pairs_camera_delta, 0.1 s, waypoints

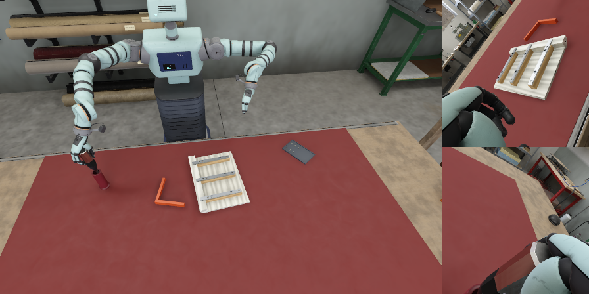R -551 52 993, 10 67 73, -56 64 -52, 26, tips 13 20 104, 18 60 105, 3 57 105. L 124 -192 1253, -1 66 75, 22 -73 65, 18, tips 14 -18 90, 14 -61 91, 5 -36 62. Base. Camera 981, 1 -66 -75

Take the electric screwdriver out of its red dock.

R: position x=+0 y=-13 z=-15 rotation rx=-0.2 ry=-0.5 rz=+0.6 grip=-15 thumb thumb_x=+2 thumb_y=+22 thumb_z=-6 index index_x=-1 index_y=-16 index_z=-4 middle middle_x=+1 middle_y=-9 middle_z=-4 | L: position x=+1 y=-2 z=+1 rotation rx=-0.1 ry=+0.0 rz=+0.0 grip=+1 thumb thumb_x=+0 thumb_y=+0 thumb_z=+0 index index_x=+0 index_y=+0 index_z=+0 middle middle_x=+0 middle_y=+0 middle_z=+0 | base forward=+0 left=+0 turn_left=+0.0
